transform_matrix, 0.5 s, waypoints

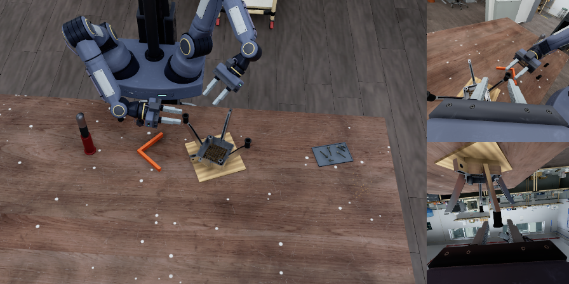R 431 165 185, 0 99 -15, -100 0 0, 40. L 409 288 283, 53 -61 -60, -70 -70 9, 45. Base. Camera 1619 344 1661, -59 -2 -81, -6 100 2
right matrix: -0.002 -1.000 -0.002 0.431 -0.147 -0.001 0.989 0.165 -0.989 0.002 -0.147 0.185; gripper: 0.040
left matrix: 0.478 -0.703 0.526 0.409 -0.370 -0.705 -0.605 0.288 0.796 0.094 -0.597 0.283; gripper: 0.045
base: 0.000 0.000 0.000

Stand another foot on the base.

right matrix: 0.280 -0.960 -0.003 0.443 -0.482 -0.143 0.864 0.064 -0.830 -0.240 -0.503 0.211; gripper: 0.054
left matrix: 0.857 -0.494 0.147 0.401 -0.266 -0.668 -0.695 0.176 0.441 0.557 -0.704 0.259; gripper: 0.042
